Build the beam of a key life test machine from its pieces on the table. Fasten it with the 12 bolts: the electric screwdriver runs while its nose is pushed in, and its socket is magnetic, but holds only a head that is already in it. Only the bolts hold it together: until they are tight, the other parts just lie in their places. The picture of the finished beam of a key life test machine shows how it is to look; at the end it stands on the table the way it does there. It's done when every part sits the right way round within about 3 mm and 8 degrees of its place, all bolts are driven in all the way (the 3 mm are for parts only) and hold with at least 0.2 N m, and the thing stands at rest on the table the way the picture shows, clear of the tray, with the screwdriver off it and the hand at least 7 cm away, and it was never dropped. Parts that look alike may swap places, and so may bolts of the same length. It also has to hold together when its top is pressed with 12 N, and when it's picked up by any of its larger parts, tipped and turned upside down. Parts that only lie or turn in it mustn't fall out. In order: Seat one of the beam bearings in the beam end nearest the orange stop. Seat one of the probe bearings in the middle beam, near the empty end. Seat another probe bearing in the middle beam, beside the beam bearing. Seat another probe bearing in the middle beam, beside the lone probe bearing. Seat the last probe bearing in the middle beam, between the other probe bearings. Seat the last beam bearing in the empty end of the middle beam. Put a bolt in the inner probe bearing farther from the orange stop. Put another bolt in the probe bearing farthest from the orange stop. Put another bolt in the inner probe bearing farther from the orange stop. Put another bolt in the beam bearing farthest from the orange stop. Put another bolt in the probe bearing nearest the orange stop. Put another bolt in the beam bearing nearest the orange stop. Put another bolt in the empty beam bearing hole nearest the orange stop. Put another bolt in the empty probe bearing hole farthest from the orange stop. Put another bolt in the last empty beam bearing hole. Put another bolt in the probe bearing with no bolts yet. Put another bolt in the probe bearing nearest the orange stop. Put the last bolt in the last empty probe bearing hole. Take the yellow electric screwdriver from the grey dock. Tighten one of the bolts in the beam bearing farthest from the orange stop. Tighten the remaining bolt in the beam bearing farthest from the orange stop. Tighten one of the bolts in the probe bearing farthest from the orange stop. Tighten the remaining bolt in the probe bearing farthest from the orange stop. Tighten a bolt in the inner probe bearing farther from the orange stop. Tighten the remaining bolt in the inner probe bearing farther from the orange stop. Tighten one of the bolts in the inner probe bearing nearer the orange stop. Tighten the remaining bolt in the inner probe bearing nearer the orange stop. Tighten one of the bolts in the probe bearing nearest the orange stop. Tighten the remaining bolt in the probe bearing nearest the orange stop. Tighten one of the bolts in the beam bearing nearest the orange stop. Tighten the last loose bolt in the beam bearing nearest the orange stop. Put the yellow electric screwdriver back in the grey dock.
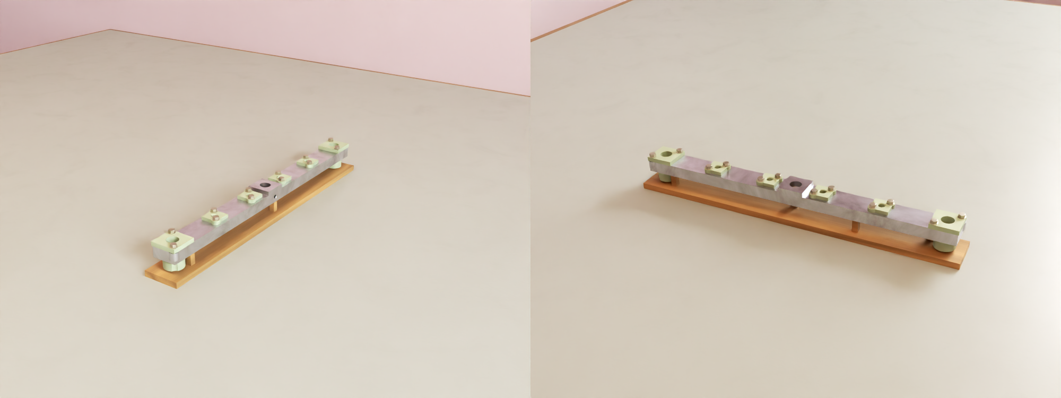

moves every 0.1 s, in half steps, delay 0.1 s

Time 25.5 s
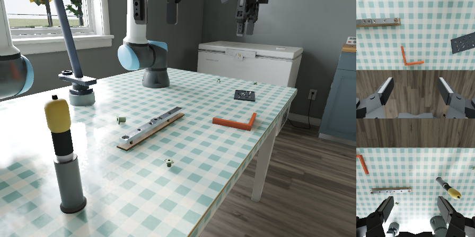C523 R490502369500600500446500416085 L554511458500600500554500584085

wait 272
R498500501500500500495
R495508510500496500500
R491520522500492500496
R483534541500488500500
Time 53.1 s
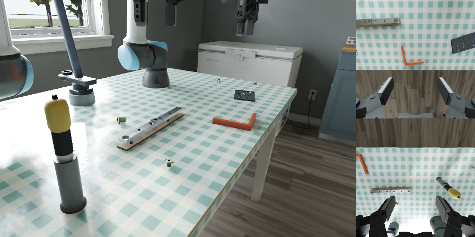C523 R490503371500600500448500415076 L554511458500600500554500584085

R477548557500482500495
R473558569500478500500
R469562574500476500495
R468562577500476500500
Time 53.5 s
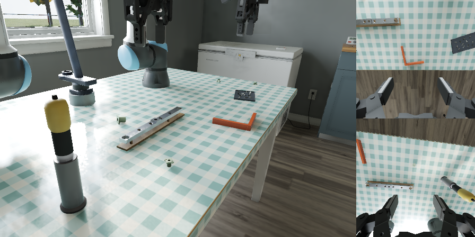C523 R485513382500600500458500409071 L554511458500600500554500584085

R466562578501476497496
R468558577501478497500
R470556576500476500495
R469556574500476500500
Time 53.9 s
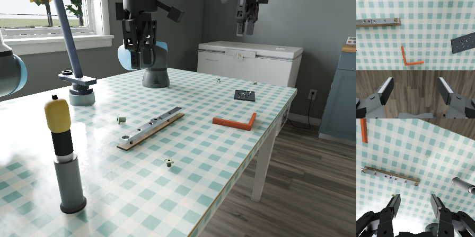C523 R478526399500600500475500403062 L554511458500600500554500584085

R468556577502476499495
R469556579502476499500
R471556577500478500492
R471558577501478502500
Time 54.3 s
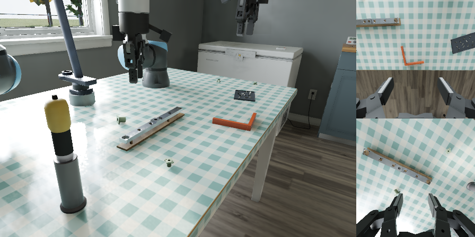C523 R471539416500600500494500400053 L554511458500600500554500584085

R471560577503476501500
R471564577502476499500
R473564574502478499500
R480558558502484499500
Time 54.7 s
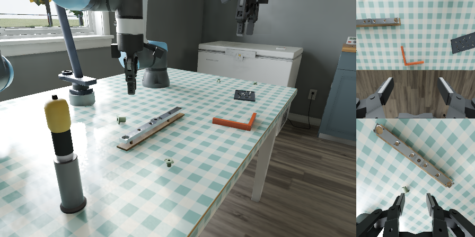C523 R465552433499600499512500401045 L554511458500600500554500584085

R485552540502488499500
R492538521
R499524506
R500512500
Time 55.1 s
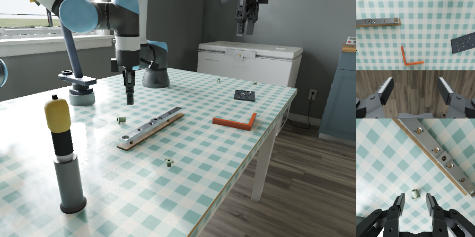C523 R461564443500600499521500402045 L554511458500600500554500584085

hold
hold
hold
hold
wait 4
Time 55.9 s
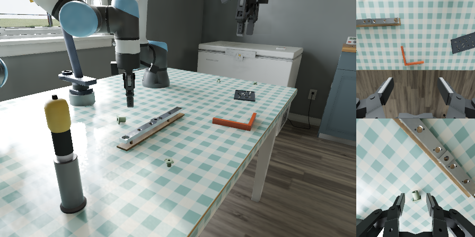C523 R461565443500600500521500402045 L554511458500600500554500584085

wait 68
R500500500500498500500
R497504499499494503500
R492508498499490506492
R486516497497482507500
R482522497496474509500
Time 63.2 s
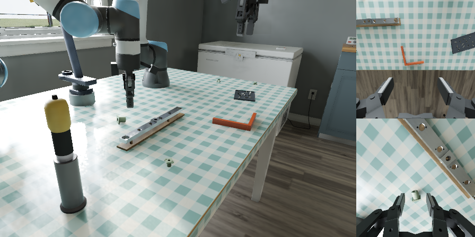C523 R460566442498600500525500403045 L554511458500600500554500584085

R480524498496470512500
R481524500496472512500
R486524500496478509500
R492522498497486507500
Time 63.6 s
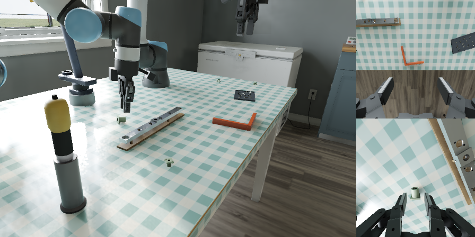C523 R456571442490599496545500410037 L554511458500600500554500584085

R496514498
R500508500
R500502500
hold
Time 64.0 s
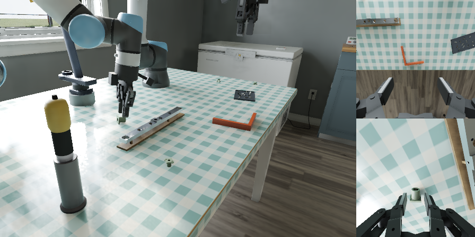C523 R455575442488599494550501413037 L554511458500600500554500584085

hold
hold
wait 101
R500504500
R500508500
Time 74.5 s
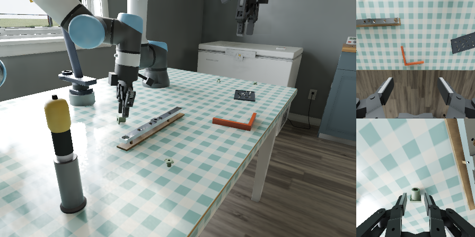C523 R455575442488599494550501413037 L554511458500600500554500584085

R501516502
R501522502
R500520500
R502514499
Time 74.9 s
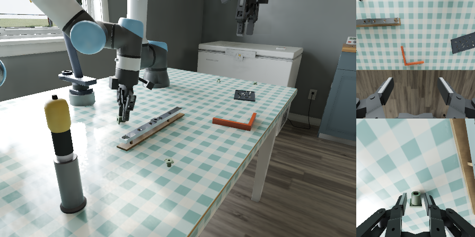C523 R455579442488599494550501413037 L554511458500600500554500584085

R500508500
hold
R500500500
R500500500500498500476
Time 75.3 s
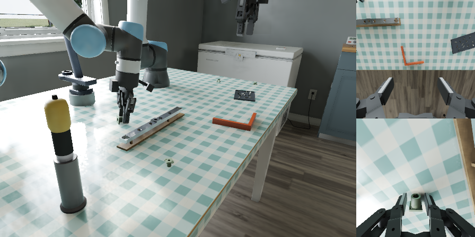C523 R455580442488599494550501413037 L554511458500600500554500584085

hold
R500500500
hold
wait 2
R500500500500500500490
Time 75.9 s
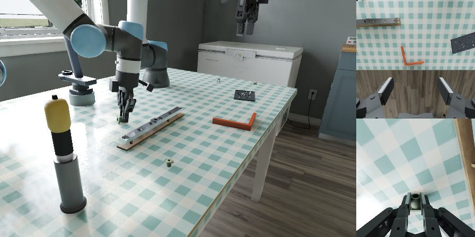C523 R455580442488599493551501414019 L554511458500600500554500584085

hold
hold
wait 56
R500498500 L497500499500500500490
R500490500 L487504494497496502500
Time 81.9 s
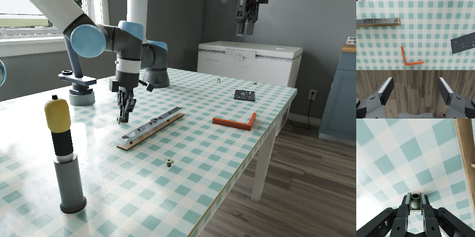C523 R455580442488599493551501414019 L554511458500600500554500584085

R502480499 L470508486490492504484
R502466499 L451516474484488505500
R501454497500502500500 L433522464479484508491
R505450497502508503500 L419526457474482512500
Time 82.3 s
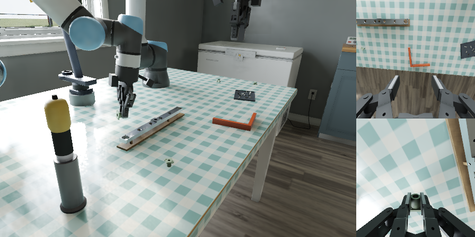C523 R455573442488599494550500414019 L543514452496599489546512588055

R511456495505516508500 L412526454471480511490
R522466486511532517500 L409528453471478511500
R533478477515548524500 L409526453471478511494
R540486473518558529500 L411524452471480511500
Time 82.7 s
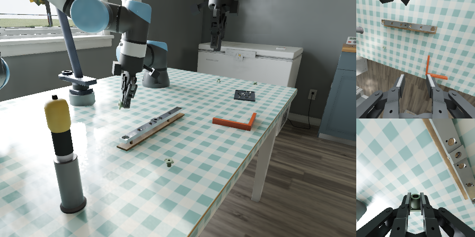C523 R459565439480598502534509406019 L527519443492595471532530590038

R544490472521564529500 L414524453471480511500
R547490473521564529500 L430528459478484509500
R548488475520564528500 L449532468483488506500
R548488475520564528500 L470536471
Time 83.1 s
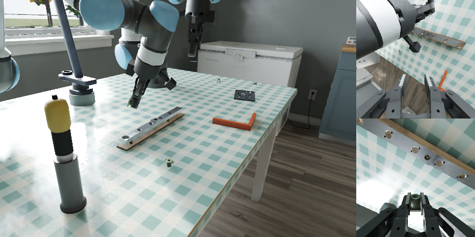C523 R469562434467590529483525405019 L510525434491588454518547587037

R545490474521564527500 L487536475494498501500
R545490474523564528500 L494536480
R547488473523564528500 L495530484
R547486473520564528500 L498520489
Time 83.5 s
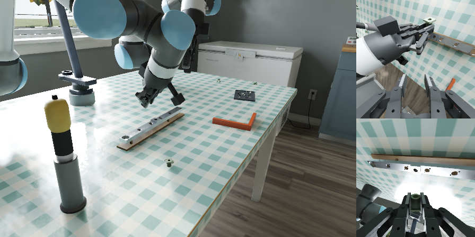C523 R480559427472574562430528434019 L506534428491586451515550585037

R547488473520564528500 L501510494500500500500
R547490473521564527500
R547490470521564527500 L500502500
R550488471520562525500
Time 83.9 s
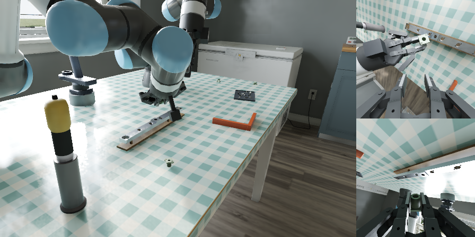C523 R489557422490561579405518473019 L507535427491587451515550585037

R548486475518558524500
R535480485514546519500
R524472497510532512500
R514468510505518504500
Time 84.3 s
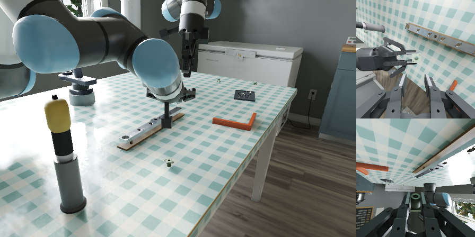C523 R499553417512550586401502513019 L507535428491586451515550585037

R506466517
R502472518500500500500
R501482513
hold
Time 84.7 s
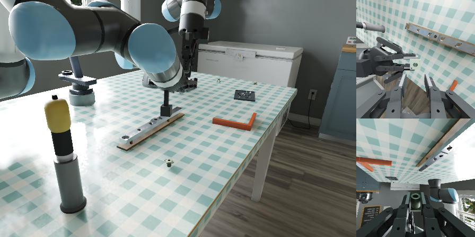C523 R500546420516550585402501518019 L507535427491586451515550585037

hold
hold
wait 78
L496502500
L491504501503502501500
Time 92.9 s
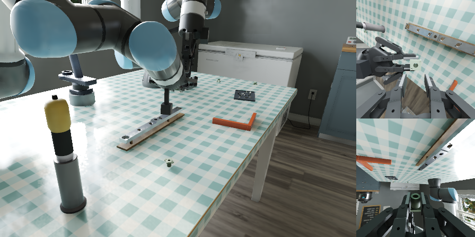C523 R500546421516549586402501518019 L507535428491586451515550585037

L486506500
L479510497504502502500
L478512495504502502500
L482514495503502501500
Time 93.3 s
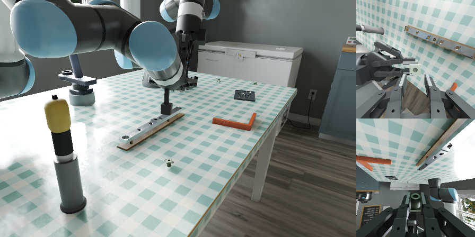C523 R500546421516549586402501518019 L503537427490587452516549586037

L490510495
L497506495
hold
hold
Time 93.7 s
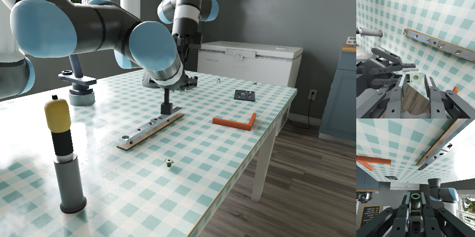C523 R500546421516549586402501518019 L501539426489588454517547586037

hold
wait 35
L499504498
L500510496
L500508496
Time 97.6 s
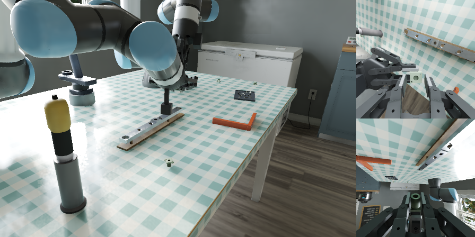C523 R500546421516549586402501518019 L501540426489588454517547586037

hold
L500500500
L500500500500500500481
hold
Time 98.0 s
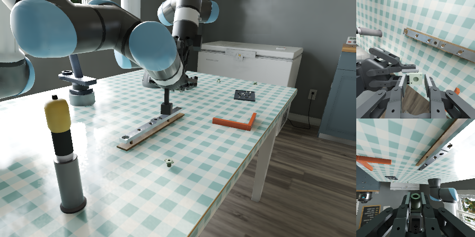C523 R500546421516549586402501518019 L501540425489588454517548586037

hold
hold
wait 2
L500500500500500500490
hold
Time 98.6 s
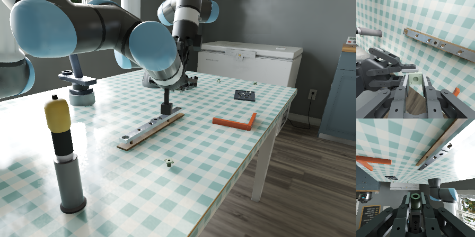C523 R500546420516549586402501517019 L501540425489588454517547586026

hold
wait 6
R500500500500502500500
hold
hold
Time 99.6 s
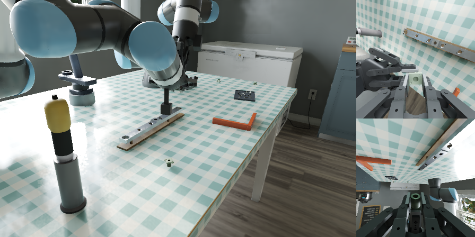C523 R500546421516549585402501518019 L501540425489588454517547586026

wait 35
R500498500500500500516
hold
hold
hold
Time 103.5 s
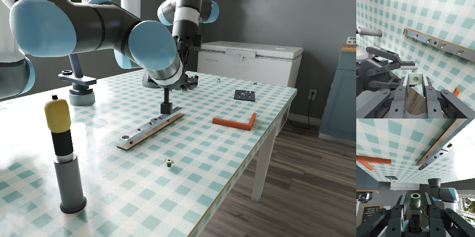C523 R500546421516549585402501518035 L501540425489588454517547586026

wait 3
R501500497
R499498491
R496494479
R491490468
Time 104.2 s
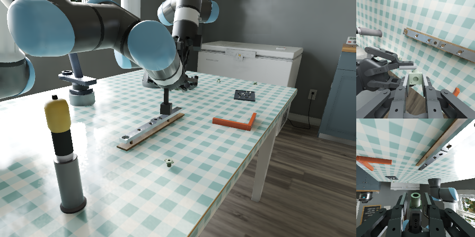C523 R500545419516549585402501518035 L501540425489588454517547586026

R488488458499498498500
R488490451496494498504 L501498502
R494496449487484494500 L503490508
R500506451478470488500 L502484515502502499500
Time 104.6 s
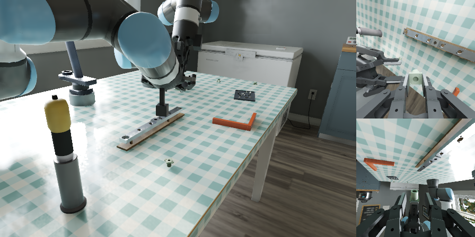C523 R498543409514551585401503515039 L501540426489588454517547586026

R506518454468458482500 L502488529508506497500
R510526456461448480503 L502502544516510495500
R513526457459446476500 L499526559525516491500
R512526452457446477500 L495548574533522489500
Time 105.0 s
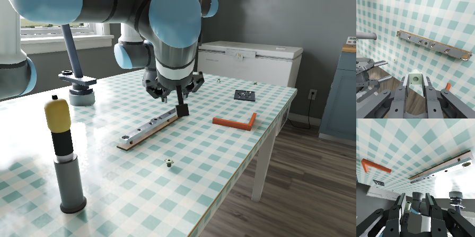C523 R499547399497570572403517480042 L501539433490591461523540588026

R512526452456444475500 L494556584536524487500
R514526451456444475503 L497558585537526484500
R514526451456446475500 L500558578535524485500
R514528451456446475500 L502556567532520487500
